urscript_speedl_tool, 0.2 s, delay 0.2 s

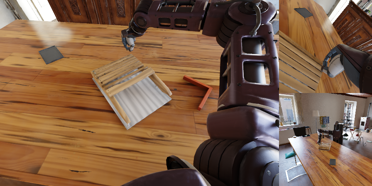R -53 337 502, -3 100 -3, -58 0 82, 0, tips 15 34 89, 16 45 91, 6 37 57, -8 35 51, -18 34 46. Base. Head -24 53. Camera 435, 0 80 60, 100 0 0

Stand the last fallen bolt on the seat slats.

speedl(in_tool([0.183, -0.068, -0.012, 0.00, -0.36, -0.04]), a=5)
rq_move(255)
set_thumb([0.000, 0.000, 0.000])
set_index([0.000, 0.000, 0.000])
set_middle([0.000, 0.000, 0.000])
set_ring([0.000, 0.000, 0.000])
set_little([0.000, 0.000, 0.000])
set_base([0.000, 0.000, 0.00])
set_head([0.00, 0.00])
